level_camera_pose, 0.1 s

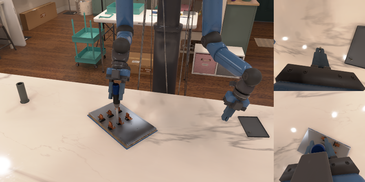R -92 572 894, -11 85 -51, -97 2 24, 35. L 403 681 890, -29 95 4, 95 30 -14, 3. Camera 747, 0 52 85, 100 0 0
R477643473489585449403502524035 L601670473471595504595530486003

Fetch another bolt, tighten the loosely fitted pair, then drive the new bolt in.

R477645474489585449403501524000 L588669477463592514593536509005
